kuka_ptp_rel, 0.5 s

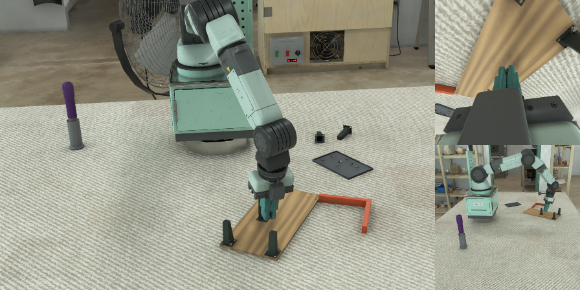R joints -4 68 20 76 -24 53 14, 511 114 45, -21 -5 -98, 29 -96 -1, 6. Camera 1819 -7 840, -91 0 -42, 3 100 -4

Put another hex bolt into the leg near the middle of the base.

PTP_REL {A1 -0.12, A2 0.65, A3 -0.34, A4 0.53, A5 -0.19, A6 -1.20, A7 0.23}
GRIP(4.0)
